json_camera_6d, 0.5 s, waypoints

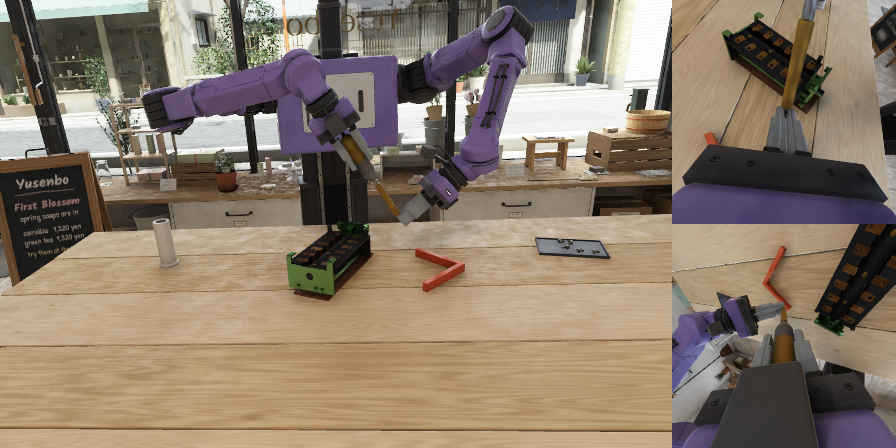R 50 -137 979, 56 75 35, -83 53 19, 30. L 153 -15 1036, -73 65 23, -5 -39 92, 3. Base. Camera 475, -6 -94 -35
{"right": {"position": [0.050, -0.137, 0.979], "rotation": [0.038, 0.395, -0.918, -0.828, 0.527, 0.192], "gripper": 0.030}, "left": {"position": [0.153, -0.015, 1.036], "rotation": [-0.684, -0.660, -0.312, -0.049, -0.385, 0.921], "gripper": 0.003}, "base": [0.000, 0.000, 0.000]}

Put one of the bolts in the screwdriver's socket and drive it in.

{"right": {"position": [0.050, -0.138, 0.979], "rotation": [0.037, 0.391, -0.920, -0.827, 0.528, 0.191], "gripper": 0.000}, "left": {"position": [0.152, -0.017, 1.036], "rotation": [-0.679, -0.664, -0.312, -0.047, -0.384, 0.922], "gripper": 0.000}, "base": [0.000, 0.000, 0.000]}
